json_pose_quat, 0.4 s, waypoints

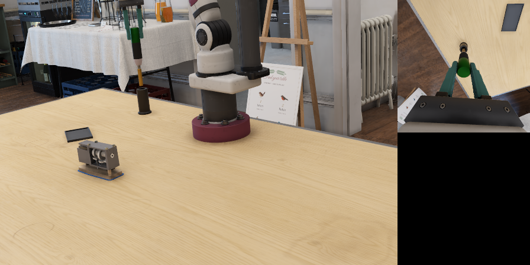R -17 -404 270, 0 0 -100, 87 -50 0, 30. Camera 1064 1154 505, -62 -73 -30, -74 66 -9
{"arm": {"position": [-0.017, -0.404, 0.270], "rotation": [0.000, -0.866, -0.500, -0.003], "gripper": 0.030}}

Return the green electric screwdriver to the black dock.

{"arm": {"position": [-0.017, -0.403, 0.233], "gripper": 0.000}}
